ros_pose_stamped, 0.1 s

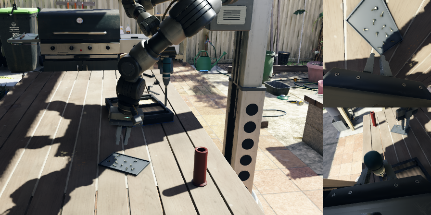R 293 102 228, -9 76 -64, 99 12 0, 36. L 486 448 62, 18 -12 -98, 98 13 16, 17. Base. Camera 453 1438 543, -10 -93 -34, -99 10 2
right_pose: {position: {x: 0.2926, y: 0.1019, z: 0.2281}, orientation: {x: -0.602, y: -0.678, z: -0.282, w: 0.315}}
right_gripper: {position: 0.0360}
left_pose: {position: {x: 0.4861, y: 0.4476, z: 0.0618}, orientation: {x: 0.660, y: 0.744, z: 0.015, w: 0.105}}
left_gripper: {position: 0.0169}
base: {forward: 0.0000, left: 0.0000, turn_left: 0.000}

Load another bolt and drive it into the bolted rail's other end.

right_pose: {position: {x: 0.2924, y: 0.1012, z: 0.2218}, orientation: {x: -0.602, y: -0.677, z: -0.283, w: 0.315}}
right_gripper: {position: 0.0004}
left_pose: {position: {x: 0.4808, y: 0.4754, z: 0.0547}, orientation: {x: 0.562, y: 0.827, z: 0.000, w: 0.026}}
left_gripper: {position: 0.0179}
